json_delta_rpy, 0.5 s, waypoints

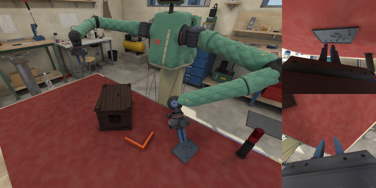R 675 -435 1042, 0 0 -100, 71 -71 -1, 30. L 646 496 823, 35 55 -76, -84 55 1, 11. Base. Camera 1141 603 1434, -63 -53 -56, -65 76 1

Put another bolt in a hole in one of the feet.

{"right": {"position": {"x": 0.7, "y": 0.1, "z": -0.5}, "rotation": {"roll": 0.1, "pitch": 0.2, "yaw": 0.0}}, "left": {"position": {"x": -1.8, "y": 17.8, "z": -23.0}, "rotation": {"roll": 3.1, "pitch": -2.9, "yaw": 0.5}}}
